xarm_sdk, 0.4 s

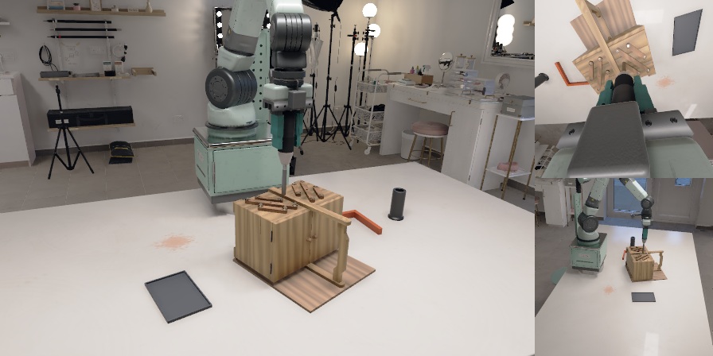R 384 -20 314, 0 0 -100, 13 -99 0, 35. Camera 1160 -374 549, -87 35 -35, 37 93 2
arm.set_servo_cartesian([384.1, -20.3, 313.7, 180.0, 0.0, 7.7])
arm.set_gripper_position(317)

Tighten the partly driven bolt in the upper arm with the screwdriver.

arm.set_servo_cartesian([381.1, -21.2, 312.8, 180.0, -0.1, 7.6])
arm.set_gripper_position(0)
